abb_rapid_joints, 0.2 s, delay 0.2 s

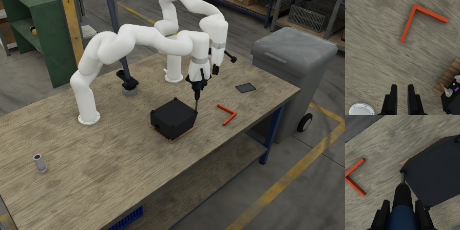R joints 32 31 15 66 -7 83 76, 517 88 288, 0 2 -100, -50 -87 -1, 34. L joints 7 -19 -3 131 -1 67 33, 440 308 259, 2 -1 -100, 49 -87 1, 14. Camera 1377 -847 1172, -57 50 -65, 66 75 1
T_ROB_R: MoveAbsJ [32.2,30.6,15.2,66.4,-6.8,83.4,75.9], vmax, fine, tool0;
T_ROB_R: g_MoveTo 34.0;
T_ROB_L: MoveAbsJ [7.0,-18.9,-3.4,131.1,-0.9,66.9,33.1], vmax, fine, tool0;
T_ROB_L: g_MoveTo 14.0;

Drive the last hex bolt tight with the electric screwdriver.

T_ROB_R: MoveAbsJ [32.1,30.5,15.2,66.6,-6.9,83.3,75.8], vmax, fine, tool0;
T_ROB_R: g_MoveTo 0.0;
